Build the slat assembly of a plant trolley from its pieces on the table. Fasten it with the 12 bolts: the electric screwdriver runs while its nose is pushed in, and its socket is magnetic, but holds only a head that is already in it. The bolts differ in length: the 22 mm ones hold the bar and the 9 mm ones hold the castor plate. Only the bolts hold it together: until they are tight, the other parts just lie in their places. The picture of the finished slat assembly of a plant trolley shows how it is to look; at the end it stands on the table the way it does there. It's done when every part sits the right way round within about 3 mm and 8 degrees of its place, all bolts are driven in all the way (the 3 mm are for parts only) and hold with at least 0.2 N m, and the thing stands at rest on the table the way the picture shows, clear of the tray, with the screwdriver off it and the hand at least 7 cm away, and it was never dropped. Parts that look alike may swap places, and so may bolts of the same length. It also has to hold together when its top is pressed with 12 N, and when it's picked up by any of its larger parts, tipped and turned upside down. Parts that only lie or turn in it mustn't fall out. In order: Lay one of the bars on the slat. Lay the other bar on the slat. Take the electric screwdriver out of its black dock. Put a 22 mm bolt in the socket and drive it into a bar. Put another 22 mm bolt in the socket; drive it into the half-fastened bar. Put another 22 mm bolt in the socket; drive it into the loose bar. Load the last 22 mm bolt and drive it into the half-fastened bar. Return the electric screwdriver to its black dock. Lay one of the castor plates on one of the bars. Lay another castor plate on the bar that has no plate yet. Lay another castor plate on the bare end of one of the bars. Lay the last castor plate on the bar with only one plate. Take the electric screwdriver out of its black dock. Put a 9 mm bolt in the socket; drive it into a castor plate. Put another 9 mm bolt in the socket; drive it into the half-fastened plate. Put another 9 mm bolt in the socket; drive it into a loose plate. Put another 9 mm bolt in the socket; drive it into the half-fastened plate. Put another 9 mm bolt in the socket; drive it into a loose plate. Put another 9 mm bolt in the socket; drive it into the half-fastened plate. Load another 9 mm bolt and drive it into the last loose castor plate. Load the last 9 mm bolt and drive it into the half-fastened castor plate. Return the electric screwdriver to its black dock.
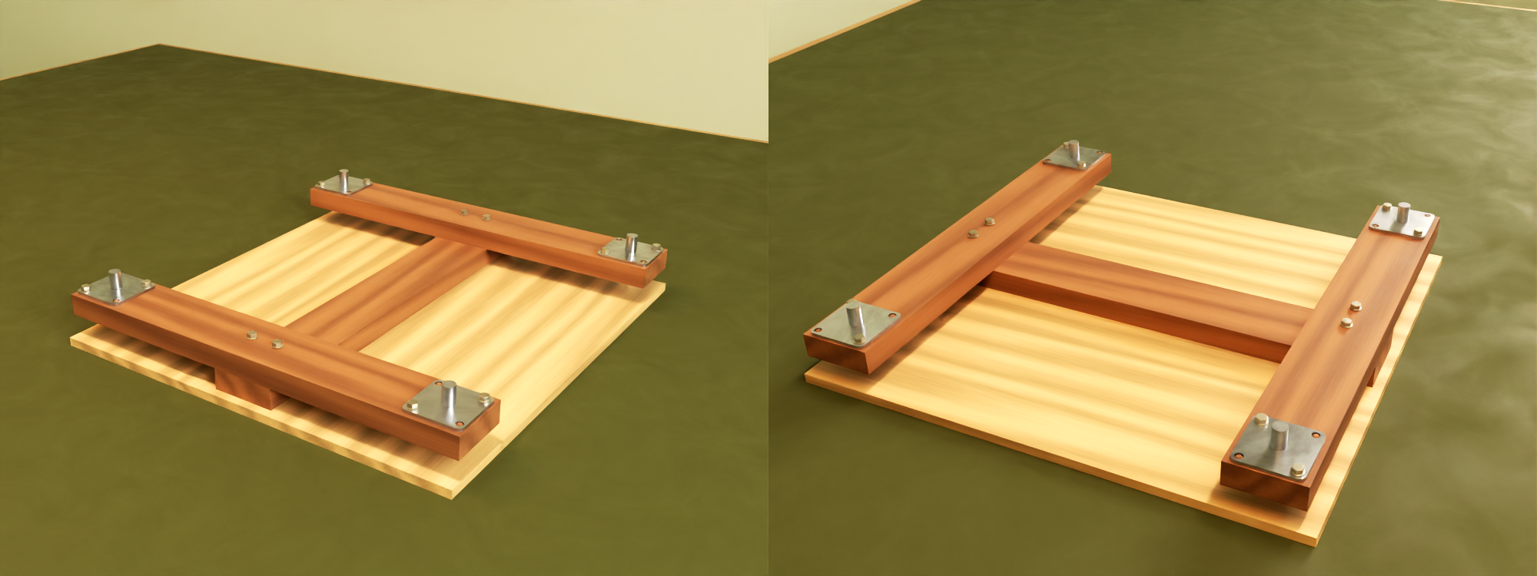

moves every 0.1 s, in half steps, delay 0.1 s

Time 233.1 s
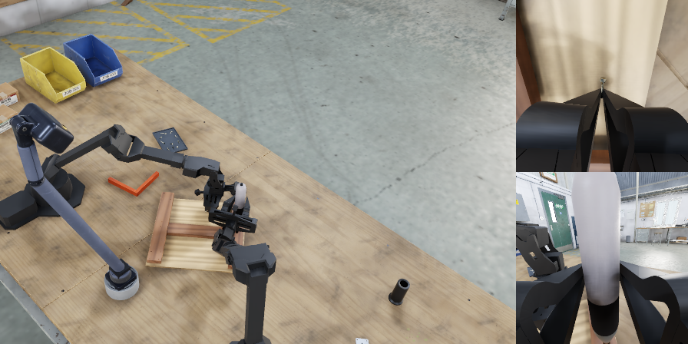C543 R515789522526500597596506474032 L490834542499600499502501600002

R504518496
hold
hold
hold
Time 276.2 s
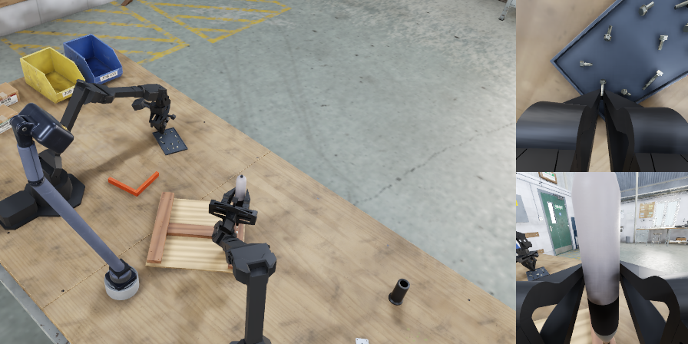C543 R515784526526500596596506474032 L431834647502600500486500401002

R494478500
hold
hold
hold
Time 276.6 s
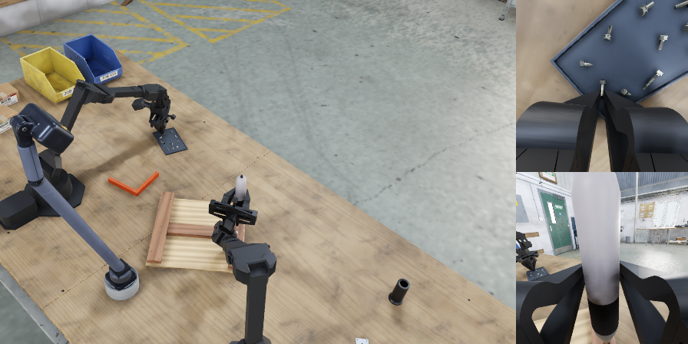C543 R515784526526500596596506474032 L431834647502600500486500401002

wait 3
L498494507501500499500
R499480501 L503472511504500496500
R501482501506500500500 L507450513509500495500
R507488502 L508434514
R510492502506502500500 L515416510510506493500
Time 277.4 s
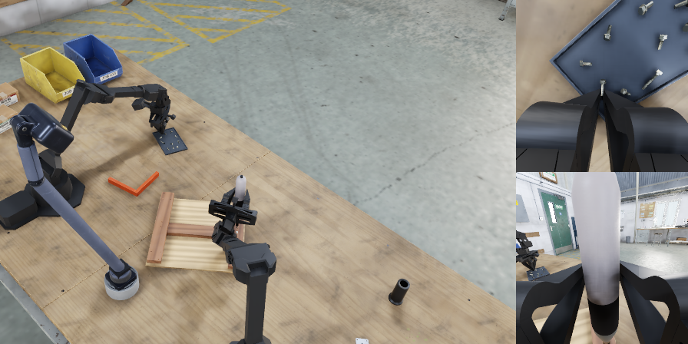C543 R515784526526500597596506474032 L431834647501600499486500401002

R508498500 L528398501510514490500
R506500500504502499500 L544396485510526490500
R503502500501500499500 L567406463509542492500
R501506499499500499500 L587424441509558495500
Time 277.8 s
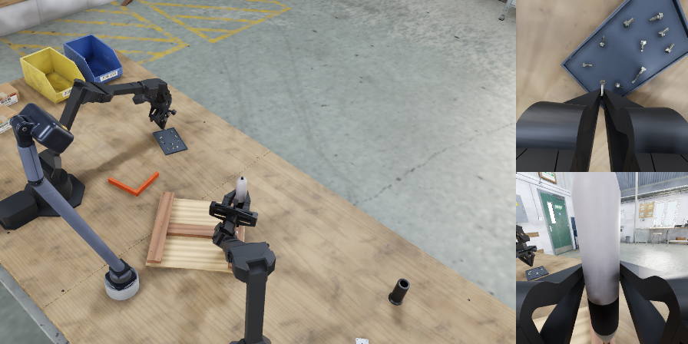C543 R515786526527500596596506474032 L434825645502600500475500403002

R501512499 L603448420507572496500
R504516499497500500500 L612464406504582496500
R504518499 L611470393504586496500
R504518499494500500500 L607476386504588496500
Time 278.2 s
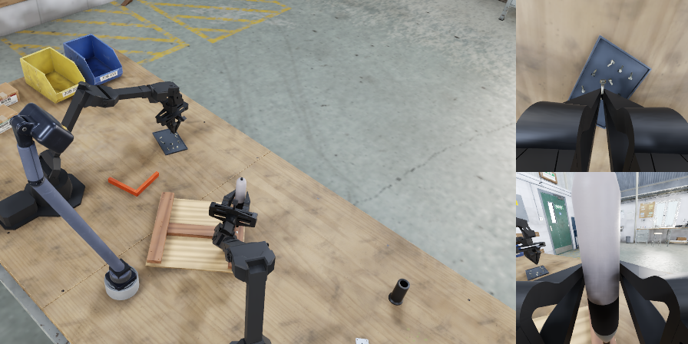C543 R515787526526500597596506474032 L447822633502600500442501419002

L601476380504586496500
L600472379504586496500
L596472375503586494500
L590472372503588494500
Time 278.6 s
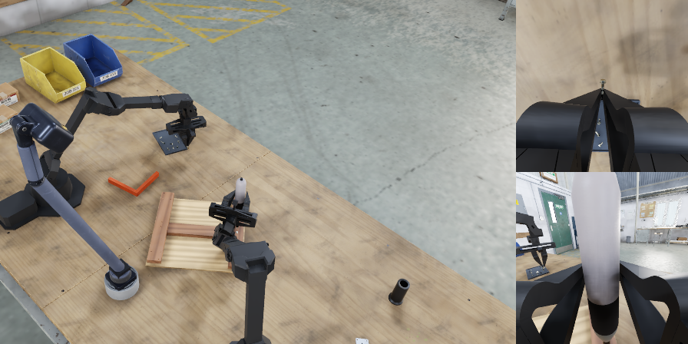C543 R515787526526500597596506474032 L464821611501600499408501462002

L580474367503586494500
R506516497 L570474363503586494500
L565472360503586494500
L558470358503586494500
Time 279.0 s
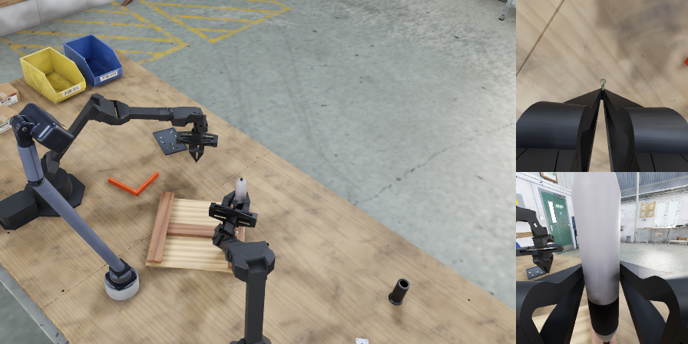C543 R515787526526500597596506474032 L474820589501600499401501510002

L552472355503586494500
L544474355502586493500
L537476354502586493500
R504516499 L530478355502582493500
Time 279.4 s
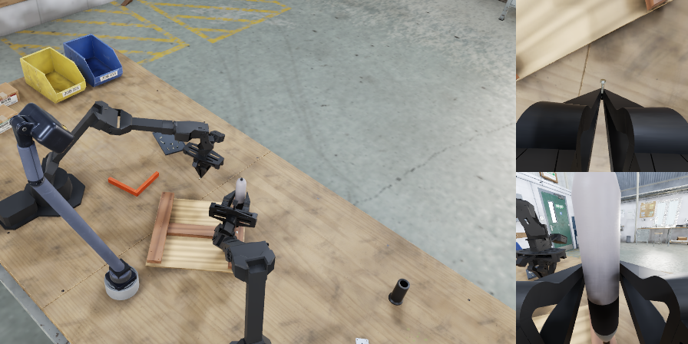C543 R515787526526500597596506474032 L480819566501600499417502556002

R506518497 L524486363502576493500
L519500379502566493500
L510522404500552494500
L505538434500536497500
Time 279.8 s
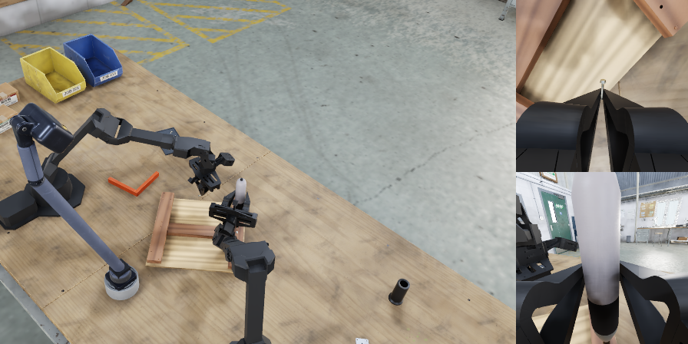C543 R515787526526500597596506474032 L482820546502600499445502583002

L501550463
L502552484500510500500
R504518499 L503542494
L503530497
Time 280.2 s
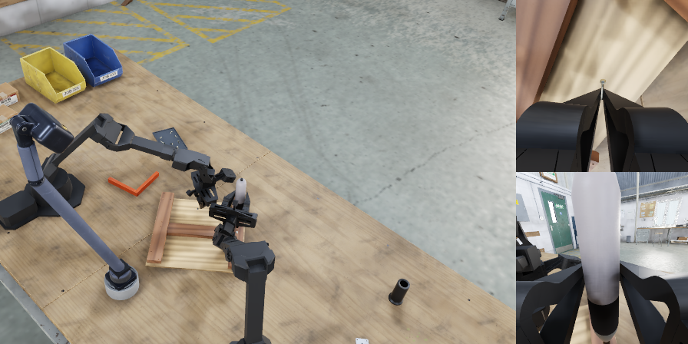C543 R515788526526500597596506474032 L482829542501600499452501588002

L501520499
L499514499
L499510499500502500500
L499508499
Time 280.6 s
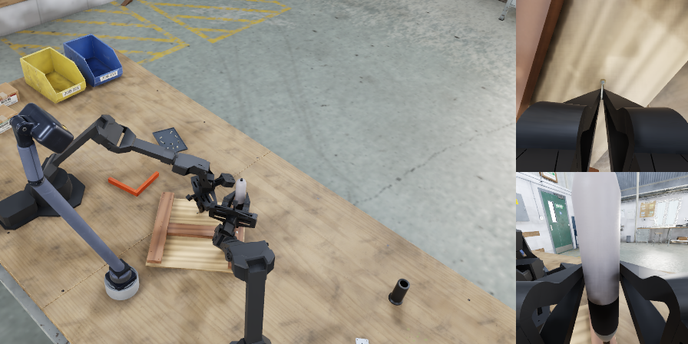C543 R515788526526500597596506474032 L482834542501600499452501588002

L496510499
L496512499500502503500
hold
R503516497
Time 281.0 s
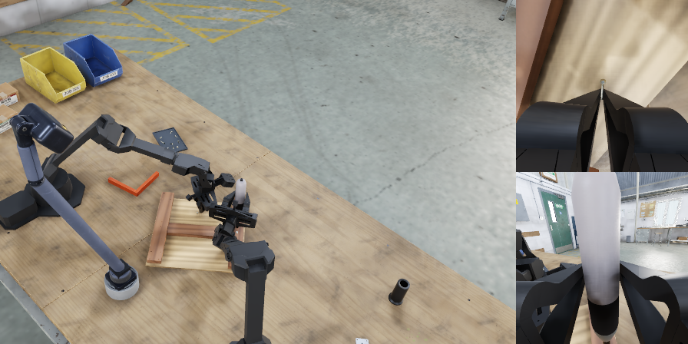C543 R515788526526500597596506474032 L482834542501600499453502588002

R503516497497502500500
hold
hold
R504516499
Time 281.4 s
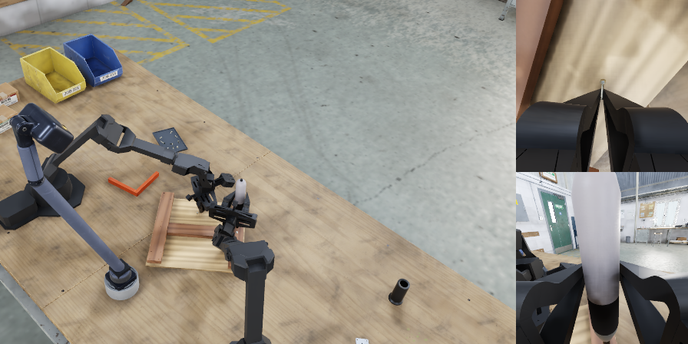C543 R515788526526500596596506474032 L482834542501600499453502588002

hold
R504516499
hold
R504516499
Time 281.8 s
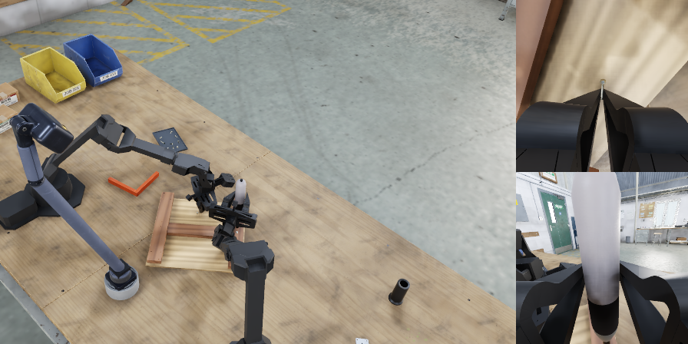C543 R515788526526500596596506474032 L482834542501600499453502588002

hold
hold
R504516499
hold
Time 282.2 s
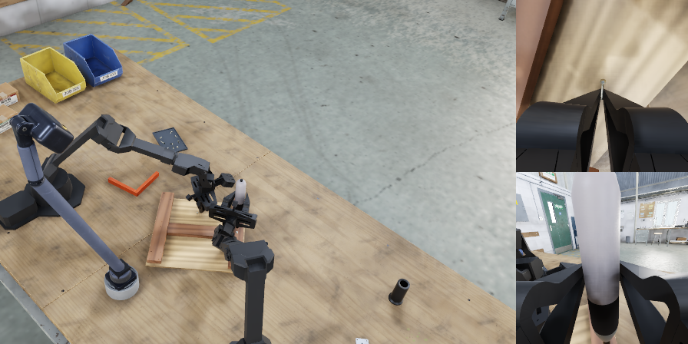C543 R515788526526500596596506474032 L482834542501600499453502588002

R504516496
hold
hold
R504516499
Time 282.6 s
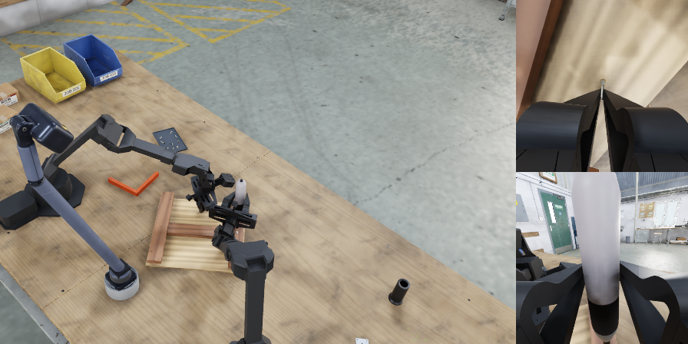C543 R515789526526500596596506474032 L482834542501600499453502588002

hold
hold
R504516499
hold
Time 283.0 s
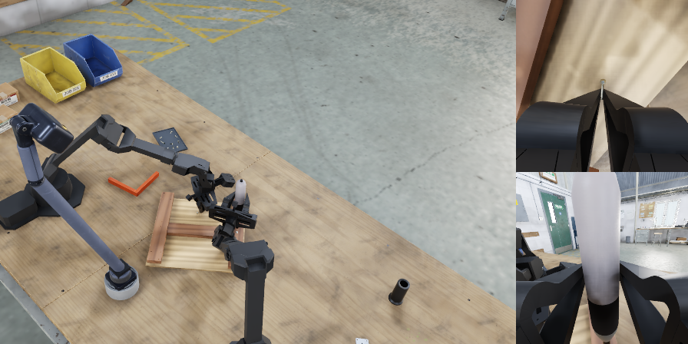C543 R515789526526500596596506474032 L482834542501600499453502588002

hold
hold
R504516499
hold
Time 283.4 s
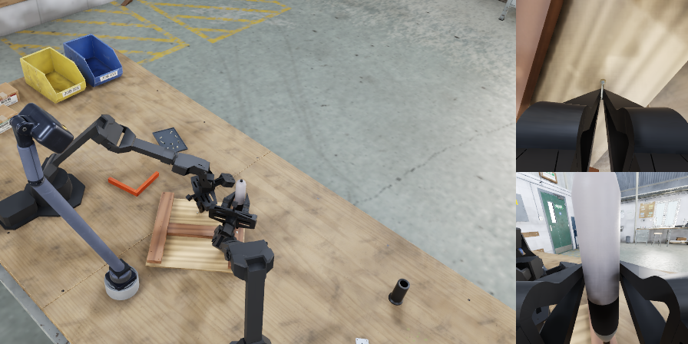C543 R515789526526500596596506474032 L482834542501600499453502588002

hold
hold
hold
R504510496
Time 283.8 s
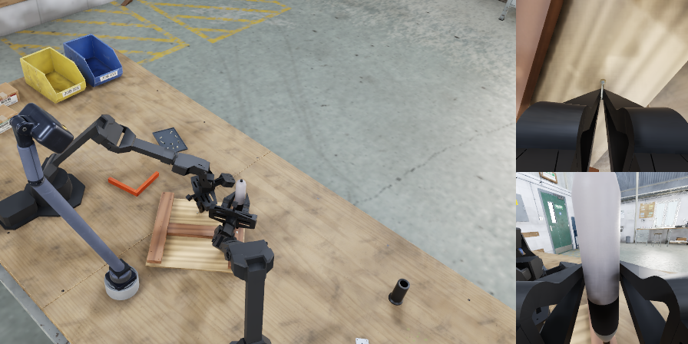C543 R515789526526500596596506474032 L482834542501600499453502588002

R504494496500500503500
R506480497504500501500
R507468499506502503500
R507466502507502502500
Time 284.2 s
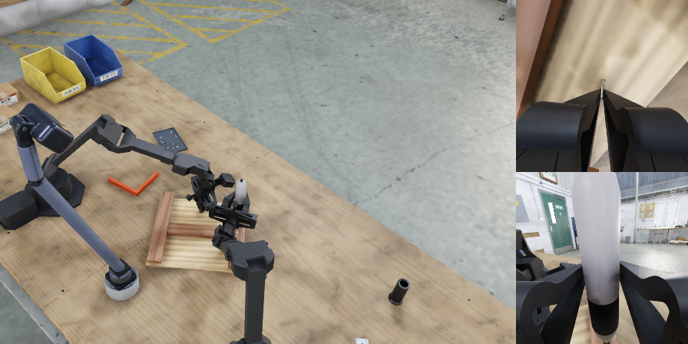C543 R515788526526499597596506474032 L482834542501600499453502588002

R506474503504502501500
R504486501503502500500
R504504499500500500500
R503518497496500499500
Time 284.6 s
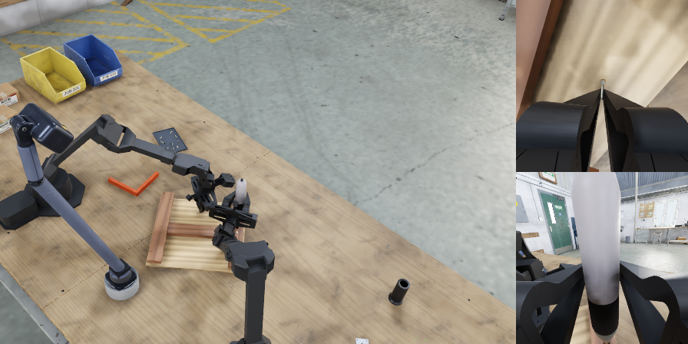C543 R515788526526500596596507474032 L482834542501600499453502588002

R504524496494500500500
R506526497
R506524497
R504524496494502500500
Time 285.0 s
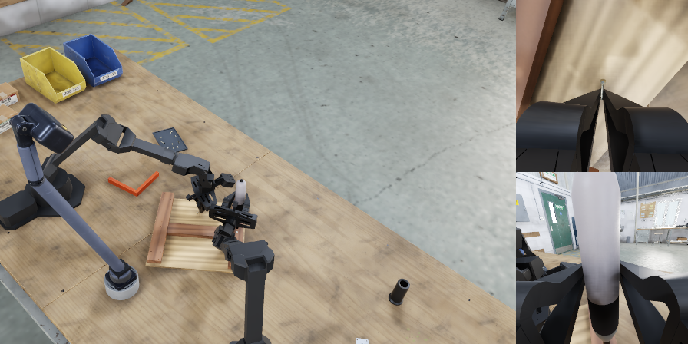C543 R515789526526500597596506474032 L482834542501600499453502588002

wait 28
R504520499
R504514499494500500500 L496510499
R504502499497500500500
R504480499503502500500 L497508497
R504462499510502502500
